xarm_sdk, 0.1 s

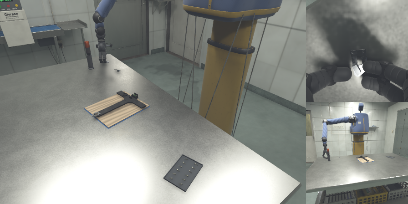R 458 -801 3, 1 0 -100, 53 85 0, 17, tips 0 -20 156, 15 19 158, -15 19 158. Base. Camera 1068 824 669, -48 -69 -54, -82 57 0
arm.set_servo_cartesian([457.7, -801.0, 3.0, 179.7, 0.4, 148.0])
arm.set_gripper_position(92)
arm.move_thumb(0.0, -20.3, 156.5)
arm.move_index(15.2, 18.7, 157.9)
arm.move_middle(-15.2, 18.7, 158.4)
base.move(0.0, 0.0, 0.0)

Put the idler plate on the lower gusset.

arm.set_servo_cartesian([457.7, -801.1, 3.7, 179.8, 0.5, 148.0])
arm.set_gripper_position(73)
arm.move_thumb(0.0, -18.7, 156.1)
arm.move_index(15.2, 16.7, 157.9)
arm.move_middle(-15.2, 16.8, 158.4)
